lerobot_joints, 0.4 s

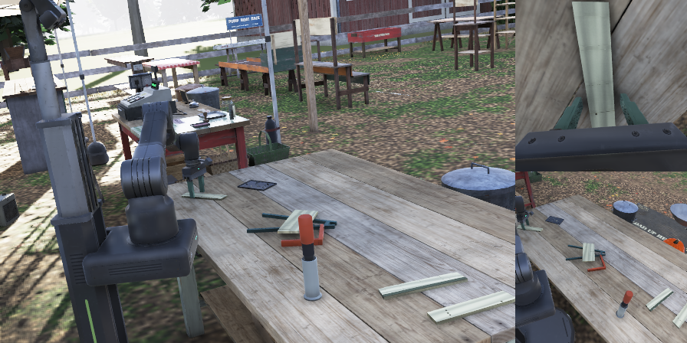R joints -92 82 29 1 69 121, 96 743 22, -1 0 -100, -49 -87 0, 62. Torso joints 491. Base. Camera 437 -1585 740, -3 96 -27, 99 0 -11
{"j1.pos": -92.0, "j2.pos": 82.0, "j3.pos": 28.6, "j4.pos": 0.5, "j5.pos": 69.2, "j6.pos": 121.3, "grip.pos": 57, "t1.pos": 491.3, "forward.pos": 0.0, "left.pos": 0.0, "turn_left.pos": 0.0}

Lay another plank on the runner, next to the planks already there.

{"j1.pos": -92.0, "j2.pos": 82.5, "j3.pos": 28.2, "j4.pos": 0.5, "j5.pos": 69.2, "j6.pos": 121.2, "grip.pos": 54, "t1.pos": 491.3, "forward.pos": -0.1, "left.pos": 0.1, "turn_left.pos": 0.0}
